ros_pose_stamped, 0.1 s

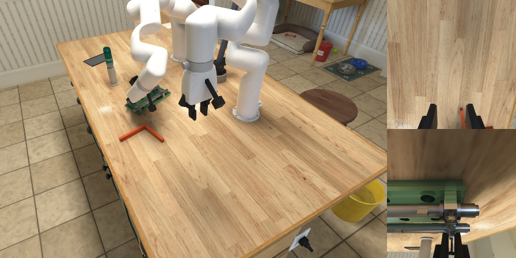R 502 57 72, 24 -60 -77, 93 37 0, 6. L 423 501 269, 0 0 -100, 100 7 0, 34. Camera 769 1074 771, -38 -65 -66, -87 50 0
right_pose: {position: {x: 0.5021, y: 0.0568, z: 0.0722}, orientation: {x: 0.529, y: 0.776, z: -0.192, w: 0.283}}
right_gripper: {position: 0.0061}
left_pose: {position: {x: 0.4229, y: 0.5006, z: 0.2694}, orientation: {x: 0.681, y: 0.732, z: 0.001, w: 0.002}}
left_gripper: {position: 0.0343}

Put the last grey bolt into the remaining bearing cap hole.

right_pose: {position: {x: 0.5020, y: 0.0567, z: 0.0689}, orientation: {x: 0.525, y: 0.779, z: -0.192, w: 0.283}}
right_gripper: {position: 0.0000}
